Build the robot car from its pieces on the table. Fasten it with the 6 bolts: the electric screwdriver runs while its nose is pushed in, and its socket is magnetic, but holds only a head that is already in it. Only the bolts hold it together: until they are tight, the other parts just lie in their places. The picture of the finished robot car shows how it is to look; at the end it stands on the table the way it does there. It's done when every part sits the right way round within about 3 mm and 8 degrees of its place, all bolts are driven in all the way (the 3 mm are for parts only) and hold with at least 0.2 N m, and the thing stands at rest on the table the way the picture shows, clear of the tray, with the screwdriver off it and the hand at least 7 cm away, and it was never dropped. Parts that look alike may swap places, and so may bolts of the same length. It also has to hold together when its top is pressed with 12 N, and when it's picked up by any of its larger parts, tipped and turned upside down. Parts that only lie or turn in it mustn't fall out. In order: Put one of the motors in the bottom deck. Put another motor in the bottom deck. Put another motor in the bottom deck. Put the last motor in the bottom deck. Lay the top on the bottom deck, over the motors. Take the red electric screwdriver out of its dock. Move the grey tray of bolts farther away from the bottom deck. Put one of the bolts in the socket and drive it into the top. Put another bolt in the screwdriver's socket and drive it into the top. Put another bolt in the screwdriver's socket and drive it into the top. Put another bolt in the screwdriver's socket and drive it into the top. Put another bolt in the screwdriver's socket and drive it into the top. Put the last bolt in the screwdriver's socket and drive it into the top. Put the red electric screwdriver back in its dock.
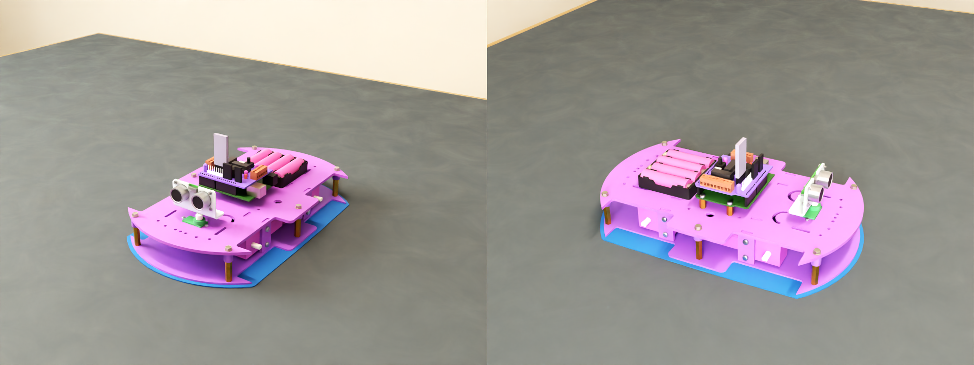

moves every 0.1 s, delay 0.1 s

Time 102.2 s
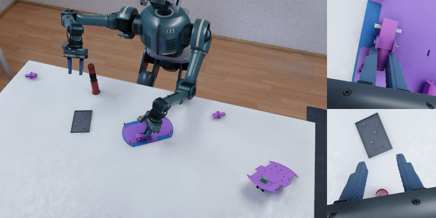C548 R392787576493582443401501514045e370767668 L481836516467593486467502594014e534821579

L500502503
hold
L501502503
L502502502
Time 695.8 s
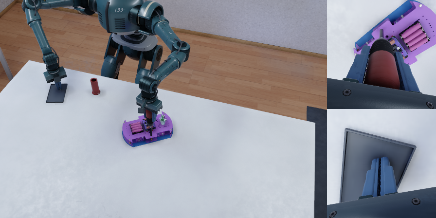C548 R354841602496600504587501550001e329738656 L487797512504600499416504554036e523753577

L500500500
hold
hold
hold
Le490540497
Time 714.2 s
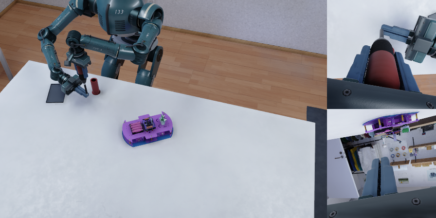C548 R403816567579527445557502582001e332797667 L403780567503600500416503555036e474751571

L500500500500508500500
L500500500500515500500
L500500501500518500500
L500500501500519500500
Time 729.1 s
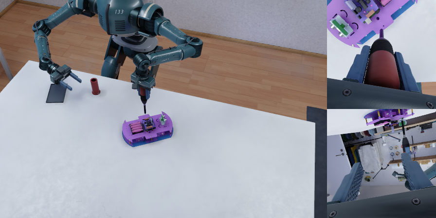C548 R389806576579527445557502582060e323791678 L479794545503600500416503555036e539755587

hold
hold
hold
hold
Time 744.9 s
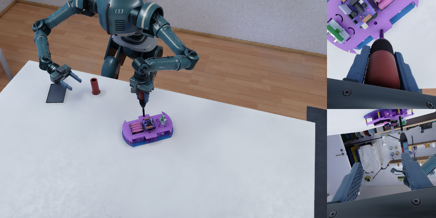C548 R389806576579527445557502582060e323791678 L477800545503600499416503554036e534773586

L500492501e500493498
L500488501e500489498
L502481501e501485498
L509475502e506480501
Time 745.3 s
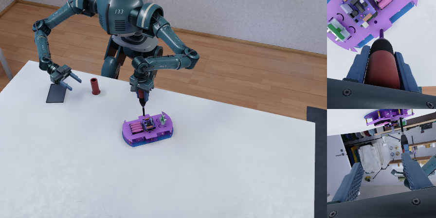C548 R389806576579527445557502582060e323790678 L477795545503600499416503555036e535769585

L519475503e514479507
L532481505
L543490508501500500500
L547496509
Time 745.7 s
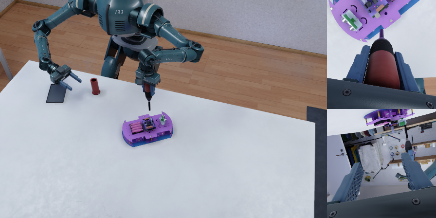C548 R389806576579527445557502582060e323791678 L487788547503600499416503555036e540763589

L544498508
L534504506
L523511505
L512514502
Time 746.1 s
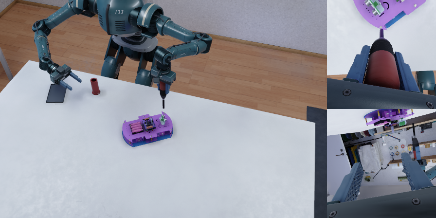C548 R389806576579527445557502582060e323791678 L504789549503600500416503555036e551759601

L504511500
L500505500
hold
hold
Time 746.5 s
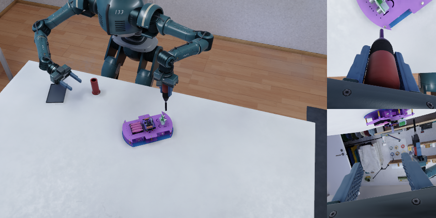C548 R389806576579527445557502582060e323791678 L506793550503600500416503555036e554758604

L500499500
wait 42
L500499499
L501499498
hold
hold
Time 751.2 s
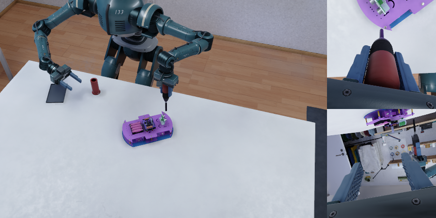C548 R389806576579527445557502582060e323791678 L506793549503600500416503555036e554758604

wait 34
L498500500
L496501501
L495504501
L495506501
L496508501
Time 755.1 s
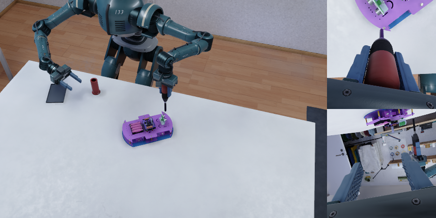C548 R389806576579527445557502582060e323791678 L505795549504600500416503555036e553758603

L497510501
L498508501500499500500
hold
L500501500
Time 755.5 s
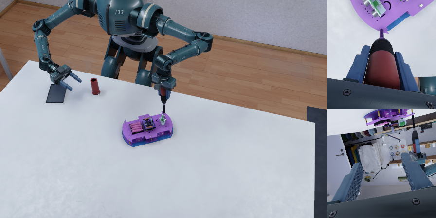C548 R389806576579527445557502582060e323791678 L503798550504600500416503554036e553758603

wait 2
L500500500
hold
L500500501
hold
L500500500
hold
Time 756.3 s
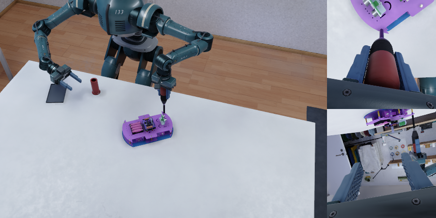C548 R389806576579527445557502582060e323791678 L503798550504600500416503554036e553758603

hold
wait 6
L500503501
L500505501
L501506501
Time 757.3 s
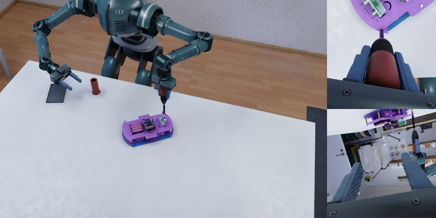C548 R389806576579527445557502582060e323791678 L503799550504600500416503554036e553758603

L501506500
hold
L500504501
hold
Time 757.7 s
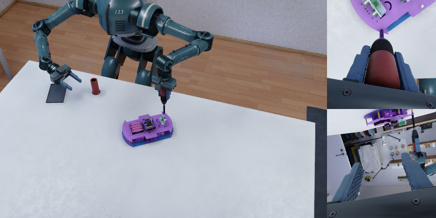C548 R389806576579527445557502582060e323791678 L504799550503600500415503553036e554758604

hold
L500505500
hold
hold
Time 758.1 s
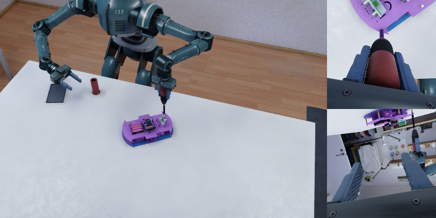C548 R389806576579527445557502582060e323791678 L504800550503600500416503554036e554758604

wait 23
R495499504498497504500 L500500501
R487497509496494510500 L500493501
R478494514494490517500 L499487501
R473493518493487523500 L499479501
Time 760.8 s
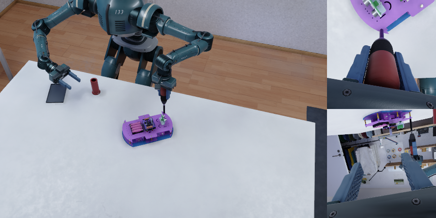C548 R386805578579531447553508584060e322789679 L504799550503600500416503554036e554758604

R469492521492485526500 L489475506
R469492521492485526500 L476475511
R469492521492485526500 L463480517
R468493521491484526500 L455486521
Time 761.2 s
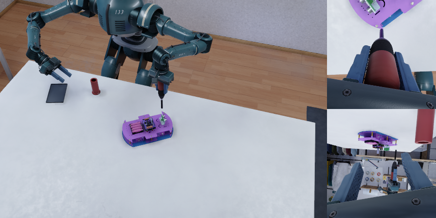C548 R375802587574553458528532590060e317778682 L499790552503600500416503554036e551759600

R467493521491484526500 L451491524
R467492520492485526500 L451491524e473505473
R466491519492485526500 L451492525e472498474
R466491519492485526500 L451493525e471490475
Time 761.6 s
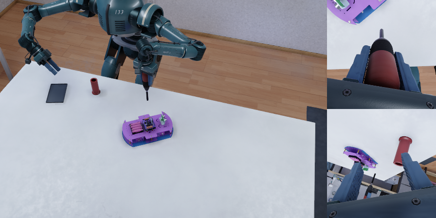C548 R362799596558574465492548588060e314769686 L479785562504600500416503554036e541762590

R466492519492485526500e496482515 L451494525e469484477
R466492518492485526500 L450493525e466479478
R466491518491485526500e497485519 L451492525e464474480
R465491519492485526500 L451493525e461473483
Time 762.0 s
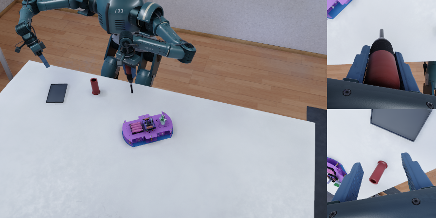C548 R347796604534588466455547576060e312761693 L458782573504600500416503554036e528756580

R465490518492485526500e498496523 L452492524e458473486
R465486516491485526500 L452489524e455474488
R466487517491485526500 L453490523
R465488517492485526500 L452493522
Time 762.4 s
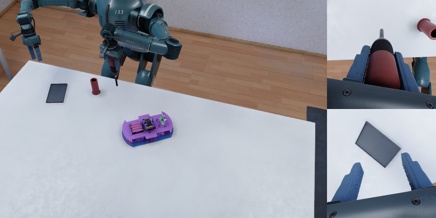C548 R332792612507591459424532557060e311758703 L438779583504600500416503554036e509745573

R468488515493487523500 L451494522
R474490512494489519500 L451494524e447488501
R482493509495492514500 L456496523
R488495506497495509500 L462499518
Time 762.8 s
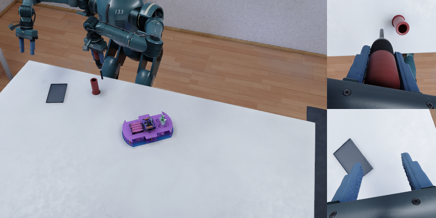C548 R319788619486585449408508538060e312757715 L418777593504600500416503554036e487740572

R494497503499498505500 L476504511
R499499501500499502500 L490510505
L499508501
L501503500
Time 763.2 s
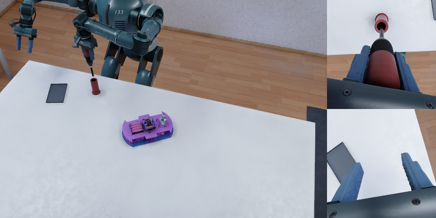C548 R316787621481582446406500533060e313757718 L407779599503600500416503554036e476740573

hold
hold
L500499500
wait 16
L500505500
L499513498
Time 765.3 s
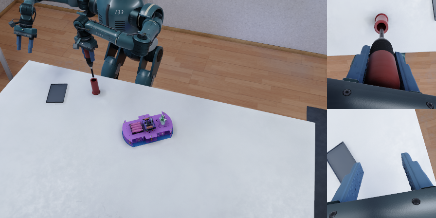C548 R316787621481582446406500533060e313757718 L407780599503600500416503554036e476740573

L499523498
L500530498
L500533499e501514497
L500533499
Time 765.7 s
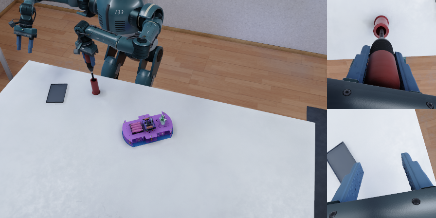C548 R316787621481582446406500533060e313757718 L407789598503600500416503554036e476745572

L500528499
L501522499
L501515500
L500511501
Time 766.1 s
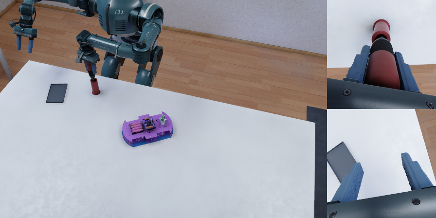C548 R316787621481582446406500533060e313757718 L407801598503600500416503554036e476751571

L500506500
L500502500
hold
hold
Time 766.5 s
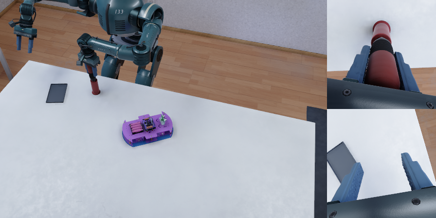C548 R316787621481582446406500533060e313757718 L407805598503600500416503554036e477753571

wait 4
L500501501
L500503502
L500504502
L500503501
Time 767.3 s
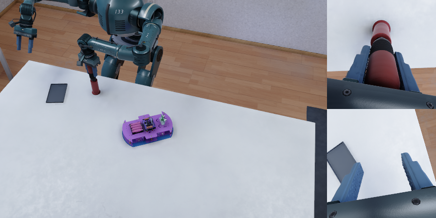C548 R316787621481582446406500533060e313757718 L407806598503600500416503554036e476753571

L500503501500500500500
hold
hold
L499500501
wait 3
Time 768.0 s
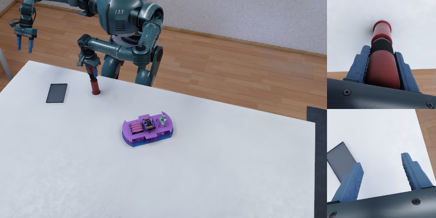C548 R316787621481582446406500533060e313757718 L407806598504600499416504554036e476753571

hold
Le499517500
Re500500500
hold
L499501501500500501515
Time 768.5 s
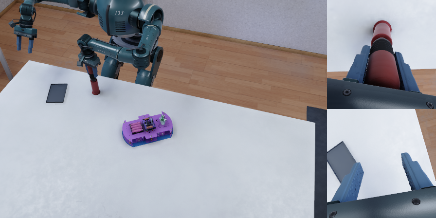C548 R316787621481582446406500533060e313758718 L407806598504600499416504554036e476757571

hold
R499501500
hold
L500497500500500500520
